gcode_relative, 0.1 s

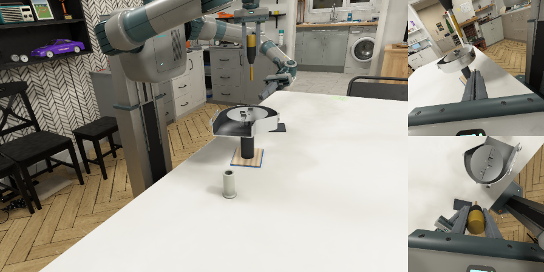R 442 135 389, 0 1 -100, -89 -46 0, 36. L 455 223 183, -18 -94 -30, -95 24 -20, 2. Base. Camera 925 -927 563, -52 74 -42, 83 55 -8

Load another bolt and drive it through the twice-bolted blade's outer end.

T1 G91 G1 X0.0 Y0.0 Z0.0 A0.0 B0.0 C0.0 S26.2
T2 G91 G1 X1.4 Y-0.9 Z3.0 A-0.9 B2.6 C0.5 S0.0
